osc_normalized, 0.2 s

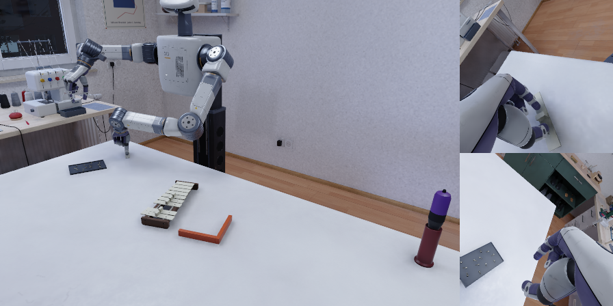R 520 -200 293, 0 0 -100, 100 0 0, 23, tips 15 20 124, 15 73 125, 6 44 74, -10 40 66, -21 39 60. L 368 -116 19, 0 0 -100, 57 82 0, 14, tips 15 -27 124, 15 -67 125, 6 -44 74, -9 -40 66, -21 -39 59. Base. Camera 1266 1156 617, -75 -54 -38, -59 81 1

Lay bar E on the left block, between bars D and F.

[0.000, 0.000, 0.000, 0.000, 0.000, 0.000, 0.51, 0.000, 0.000, 0.000, 0.000, 0.000, 0.000, 0.000, 0.000, 0.000, 0.000, 0.000, 0.000, 0.000, 0.000, 0.000, 0.000, 0.000, -0.009, 0.000, 0.000, 0.000, 0.71, 0.000, 0.000, 0.000, 0.000, 0.000, 0.000, 0.000, 0.000, 0.000, 0.000, 0.000, 0.000, 0.000, 0.000, 0.000, 0.000, 0.000, 0.000]
